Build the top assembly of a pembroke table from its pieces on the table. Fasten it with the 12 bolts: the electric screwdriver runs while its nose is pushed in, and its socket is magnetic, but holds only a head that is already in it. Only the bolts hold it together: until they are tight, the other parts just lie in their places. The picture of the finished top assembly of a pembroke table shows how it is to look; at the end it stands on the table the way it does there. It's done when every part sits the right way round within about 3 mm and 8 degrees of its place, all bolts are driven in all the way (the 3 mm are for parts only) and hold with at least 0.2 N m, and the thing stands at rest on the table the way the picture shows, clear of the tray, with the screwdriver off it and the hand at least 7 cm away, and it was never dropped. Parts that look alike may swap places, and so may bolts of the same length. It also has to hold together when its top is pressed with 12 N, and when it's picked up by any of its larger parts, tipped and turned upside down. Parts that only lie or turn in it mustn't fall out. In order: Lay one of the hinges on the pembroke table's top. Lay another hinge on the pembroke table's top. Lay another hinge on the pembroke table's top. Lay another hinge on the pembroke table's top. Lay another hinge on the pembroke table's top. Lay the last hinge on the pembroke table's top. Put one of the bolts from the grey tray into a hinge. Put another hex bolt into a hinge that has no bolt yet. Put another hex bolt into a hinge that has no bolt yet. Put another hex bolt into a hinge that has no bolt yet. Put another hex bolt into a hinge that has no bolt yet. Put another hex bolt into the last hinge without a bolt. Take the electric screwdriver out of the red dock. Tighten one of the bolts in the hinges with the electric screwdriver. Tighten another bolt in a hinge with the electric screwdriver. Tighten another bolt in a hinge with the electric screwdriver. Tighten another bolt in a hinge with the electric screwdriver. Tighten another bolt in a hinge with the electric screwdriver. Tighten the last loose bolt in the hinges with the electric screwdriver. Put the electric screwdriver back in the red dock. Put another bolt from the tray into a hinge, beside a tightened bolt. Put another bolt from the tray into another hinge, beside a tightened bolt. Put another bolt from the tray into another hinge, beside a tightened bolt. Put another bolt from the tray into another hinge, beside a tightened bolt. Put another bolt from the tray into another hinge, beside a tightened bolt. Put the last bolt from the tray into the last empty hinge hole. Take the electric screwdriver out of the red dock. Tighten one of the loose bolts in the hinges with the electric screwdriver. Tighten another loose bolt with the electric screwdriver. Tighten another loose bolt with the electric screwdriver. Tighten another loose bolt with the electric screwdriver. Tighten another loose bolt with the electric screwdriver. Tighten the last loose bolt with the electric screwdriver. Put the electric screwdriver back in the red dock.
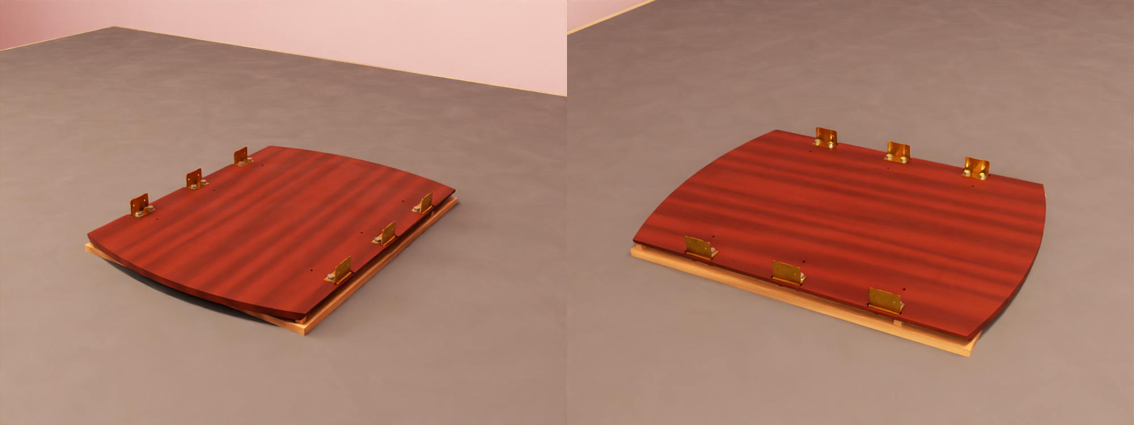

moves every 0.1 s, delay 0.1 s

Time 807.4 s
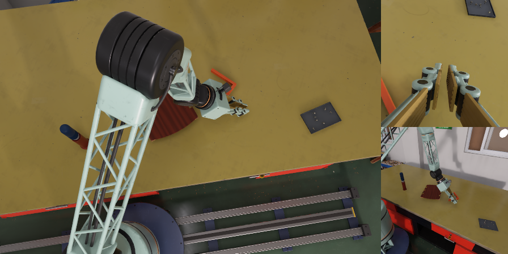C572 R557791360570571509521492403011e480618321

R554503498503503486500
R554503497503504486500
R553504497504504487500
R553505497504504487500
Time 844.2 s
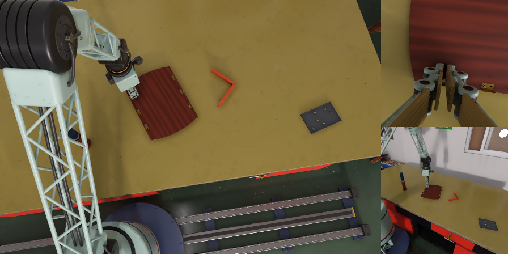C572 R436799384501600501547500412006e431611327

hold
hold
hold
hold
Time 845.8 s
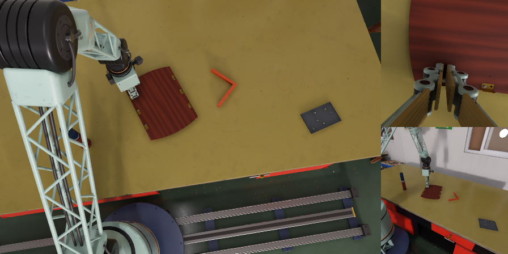C572 R436799384501600501547500412006e431611327

hold
hold
hold
hold
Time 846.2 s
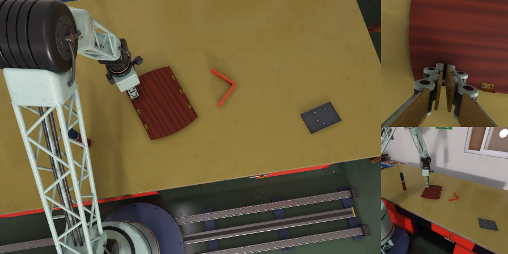C572 R436799384501600501547500412006e431611327

hold
hold
hold
hold
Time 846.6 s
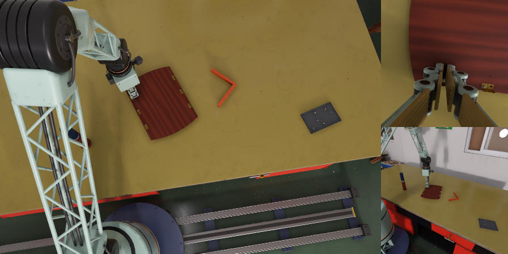C572 R436799384501600501547500412006e431611327

R500502500500499500500
R500502500499497500500
hold
R500502499500499500509
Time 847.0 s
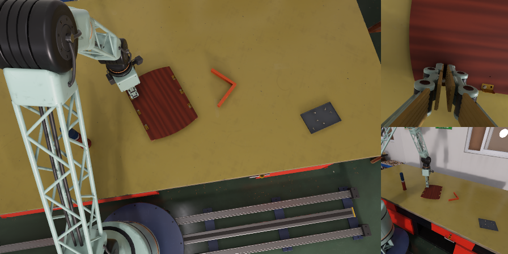C572 R436799384501600501548500412006e431611327

hold
hold
hold
hold
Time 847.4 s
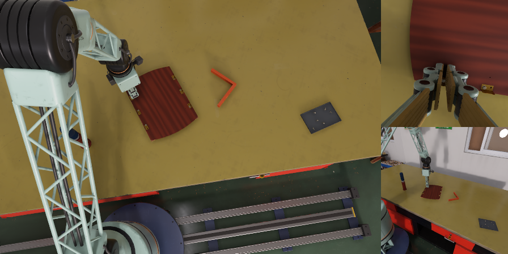C572 R436799384500600501549501413007e432611327

hold
hold
hold
hold
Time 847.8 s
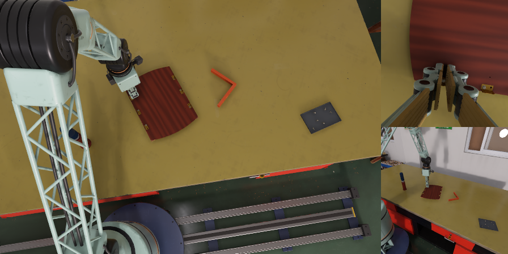C572 R436799384501600501549500413007e432611327

hold
hold
hold
hold
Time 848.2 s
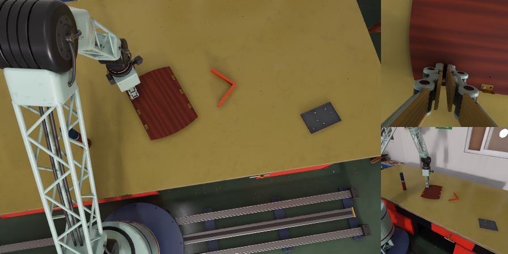C572 R436799384501600501549500413007e431611327

hold
hold
hold
hold
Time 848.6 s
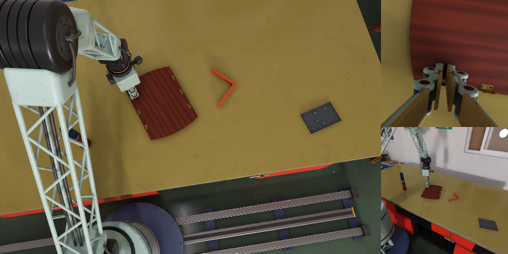C572 R436799384501600501549500413007e432611327

hold
hold
hold
hold
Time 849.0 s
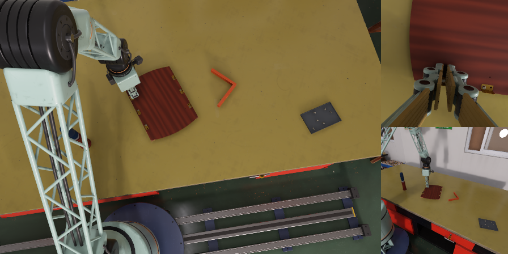C572 R436799384501600501549500413007e431611327

hold
hold
hold
hold
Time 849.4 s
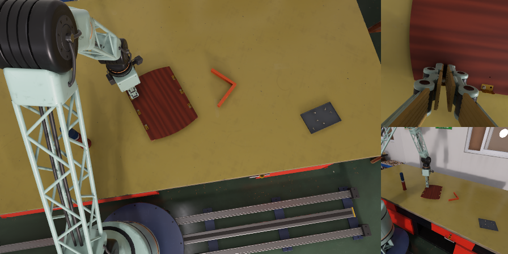C572 R436799384501600501549500413007e431611327

hold
hold
hold
hold
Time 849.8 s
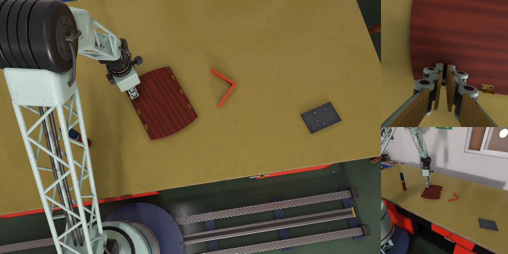C572 R436799384501600501549500413007e431611327

hold
hold
hold
hold
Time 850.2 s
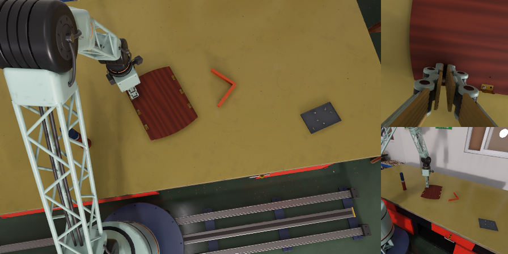C572 R436799384501600501549500413007e431611327

hold
hold
hold
hold
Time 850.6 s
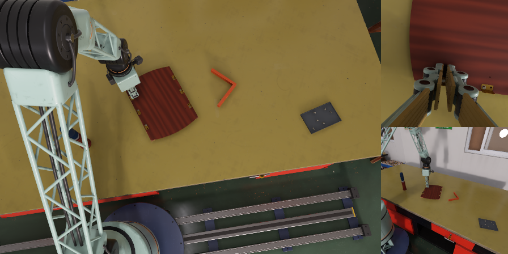C572 R436799384501600501549500413007e431611327

hold
hold
hold
hold
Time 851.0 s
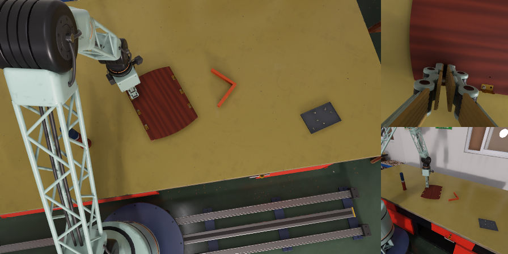C572 R436799384501600501549500413007e431611327

hold
hold
hold
hold
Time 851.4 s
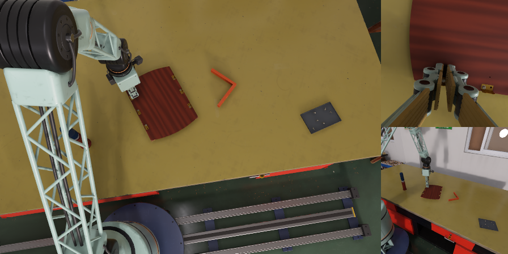C572 R436799384501600501549500413007e431611327

hold
hold
hold
hold
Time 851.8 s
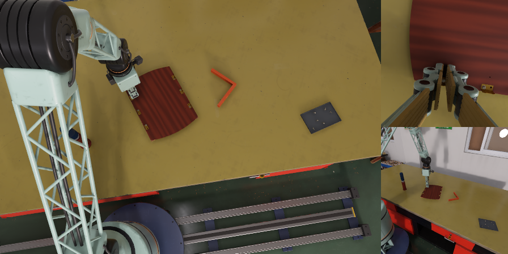C572 R436799384501600501549500413007e432611327

hold
hold
hold
R500501500500500500515
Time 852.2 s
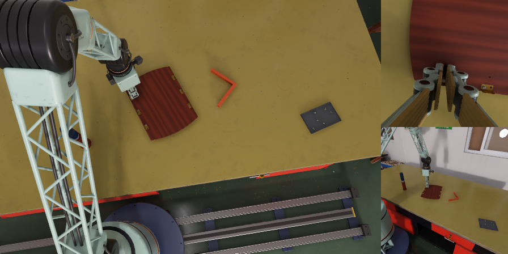C572 R436799384501600501549500413007e431611327

R500500500500500500504
hold
hold
hold
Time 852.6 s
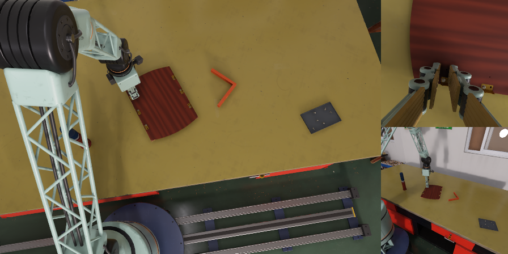C572 R436799384500600501549500413014e432611327

hold
R500500500
R500498500
R500496500
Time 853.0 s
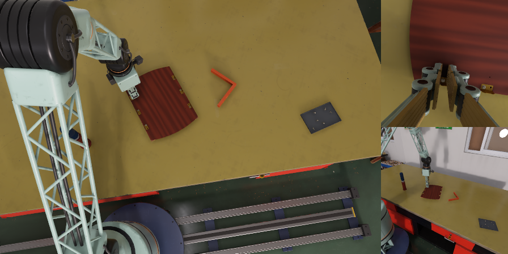C572 R436799384500600501549500413011e432611327

R500495500
R500496500
hold
hold
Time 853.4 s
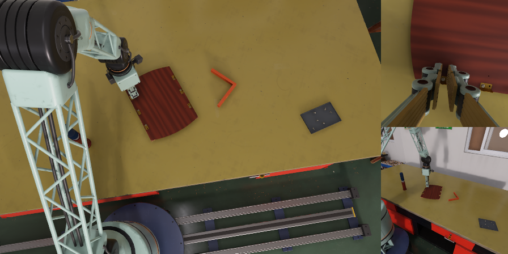C572 R436797384500600501549500413011e432610326

R500500500
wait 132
R502497501
R503494502
R504489504500500499500
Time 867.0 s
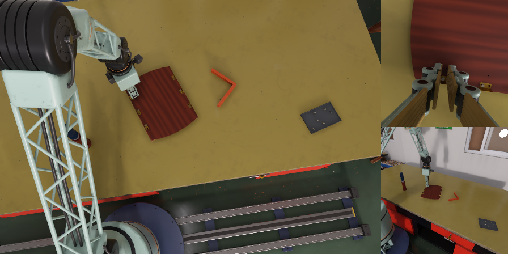C572 R436797384501600501549500413011e432609326

R501486505500501498500
R491484504499504496500
R480482503499507493500
R470480501499509490500
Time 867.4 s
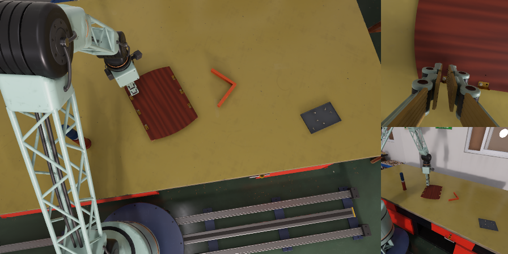C572 R436791386503600501547499412011e430607323

R465477499499510488540
R464476497498511487540
R464476495498512487540
R465477492498513487534
